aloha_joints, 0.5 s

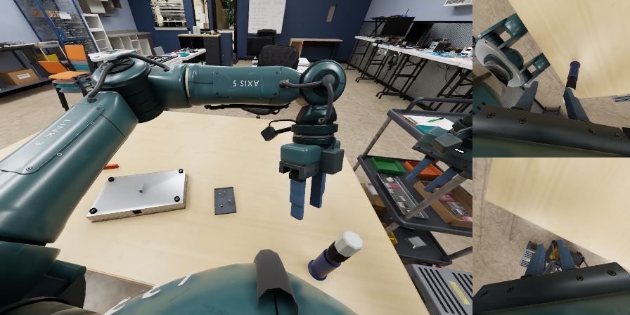R joints 91 70 -78 99 -88 103 -101, 440 -388 223, 0 0 -100, 76 65 0, 26. L joints 103 5 -89 91 -51 86 132, 298 -89 257, -44 -12 -89, 66 -71 -23, 51. Torso joints 344. Base. Head 10 41. Camera 112 15 521, 74 13 -66, 17 -98 0
[1.799, 0.080, -1.559, 1.587, -0.884, 1.505, 2.299, 0.47, 1.584, 1.218, -1.361, 1.722, -1.533, 1.790, -1.763, 0.23, 0.344, 0.000, 0.000, 0.000, 0.174, 0.715]

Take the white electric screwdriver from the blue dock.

[1.969, -0.289, -1.575, 1.490, -1.161, 1.477, 2.122, 0.49, 1.585, 1.216, -1.361, 1.722, -1.534, 1.791, -1.761, 0.23, 0.344, 0.000, 0.000, 0.000, 0.171, 0.715]
